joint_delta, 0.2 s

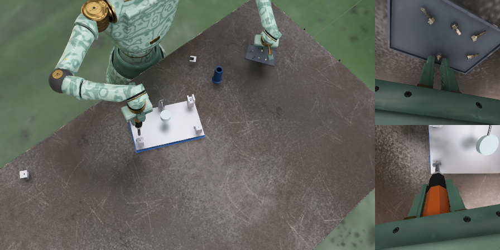R joints 97 64 -80 104 132 -121 95, 483 -346 216, 0 0 -100, 22 98 0, 30. L joints 71 56 -80 83 -148 114 -55, 467 432 18, -24 24 -94, -71 -71 0, 13. Torso joints 272. Base. Camera 1129 -754 1795, -29 31 -90, 65 76 6

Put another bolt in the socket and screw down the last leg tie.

R500501501502500501500471 L501500499500500501500491
